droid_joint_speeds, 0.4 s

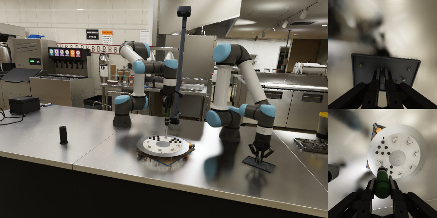R joints 42 2 105 106 91 -36, 333 5 236, 0 -2 -100, 98 -21 1, 30. L joints -43 0 145 146 88 -67, 397 543 29, 3 -1 -100, 41 91 0, 8. Camera 1476 231 532, -95 -21 -25, -23 97 5

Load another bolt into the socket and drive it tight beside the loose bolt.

[-0.01, -0.01, 0.01, -0.01, 0.00, -0.01, 1.00, 0.00, 0.00, 0.00, 0.00, 0.00, 0.00, 0.89]
